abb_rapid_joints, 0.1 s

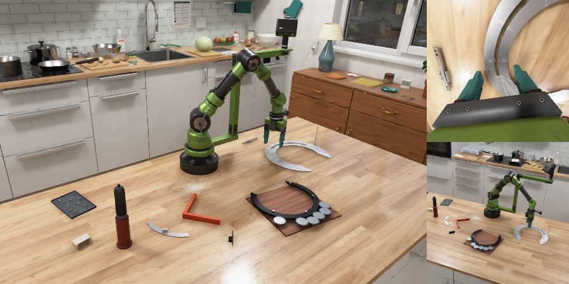R joints -56 33 30 110 -36 50 155, 70 394 38, 0 0 -100, 93 36 0, 68. Camera 1101 -796 747, -71 56 -42, 61 79 3
MoveAbsJ [-55.7,32.7,30.0,110.0,-36.4,50.2,154.9], vmax, fine, tool0;
g_MoveTo 68.0;

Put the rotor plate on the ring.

MoveAbsJ [-56.2,33.5,29.4,110.3,-36.6,49.0,155.7], vmax, fine, tool0;
